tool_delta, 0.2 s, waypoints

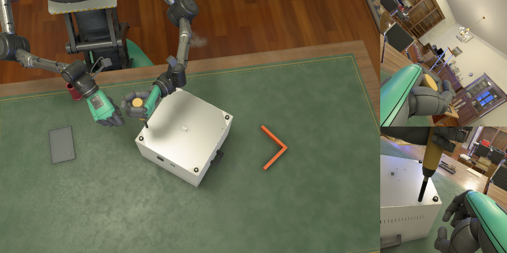R -241 1077 446, 38 92 -5, 39 -20 -90, 2, tips 18 34 107, 18 60 108, 7 43 74, -10 40 66, -21 39 60. L -217 906 416, -98 -11 -14, -15 10 98, 0, tips 36 -63 103, 19 -36 70, 5 -34 69, -10 -33 63, -22 -32 59. Base. Camera 1296, 0 93 36, 100 0 0

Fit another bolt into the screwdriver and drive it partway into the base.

R500500500500500500499t500500500i500500500m500499500r500500500l500500500 L506499499500501499500t499498499i502492486m500490491r500491493l500493489 B500500500
